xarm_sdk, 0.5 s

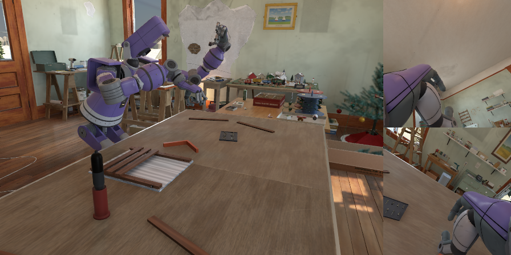R 585 -149 959, 16 6 -98, 99 -2 16, 14, tips 17 26 107, 17 67 108, 6 43 74, -10 40 66. L 559 157 1298, 8 -96 -27, -17 26 -95, 23, tips 16 -20 106, 17 -73 108, 6 -44 74, -10 -40 66. Base. Camera 1062 -1303 1237, -38 88 -29, 91 40 2
right.set_servo_cartesian([584.8, -149.4, 959.4, 170.7, -3.8, 89.6])
right.set_gripper_position(122)
right.move_thumb(17.4, 26.5, 106.6)
right.move_index(17.5, 67.3, 107.5)
right.move_middle(6.4, 43.2, 74.2)
right.move_ring(-9.9, 40.3, 65.9)
left.set_servo_cartesian([558.7, 157.4, 1298.2, -105.8, -8.0, -173.2])
left.set_gripper_position(203)
left.move_thumb(16.5, -20.5, 106.1)
left.move_index(16.6, -73.2, 108.1)
left.move_middle(6.3, -43.6, 74.2)
left.move_ring(-10.2, -39.9, 65.5)
base.move(0.0, 0.0, 0.0)

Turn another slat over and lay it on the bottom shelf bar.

right.set_servo_cartesian([584.7, -150.1, 959.0, 170.7, -3.9, 89.6])
right.set_gripper_position(123)
right.move_thumb(17.3, 26.4, 106.6)
right.move_index(17.4, 67.3, 107.5)
right.move_middle(6.4, 43.2, 74.3)
right.move_ring(-10.0, 40.3, 66.0)
left.set_servo_cartesian([558.6, 156.7, 1298.2, -105.9, -8.0, -173.2])
left.set_gripper_position(199)
left.move_thumb(16.4, -20.5, 106.1)
left.move_index(16.7, -73.3, 108.0)
left.move_middle(6.3, -43.6, 74.3)
left.move_ring(-10.2, -39.8, 65.5)
base.move(36.0, 57.7, 0.0)
